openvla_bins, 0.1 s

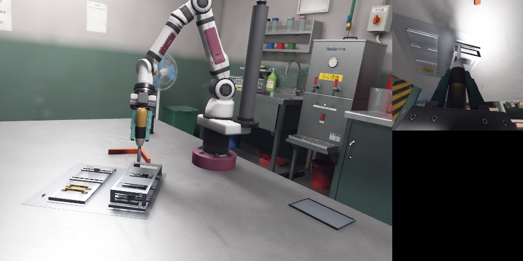R -177 20 947, -4 96 -29, 99 8 12, 33. Camera 376, 10 -97 -22

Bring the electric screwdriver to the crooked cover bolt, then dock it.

128 128 128 128 128 128 0
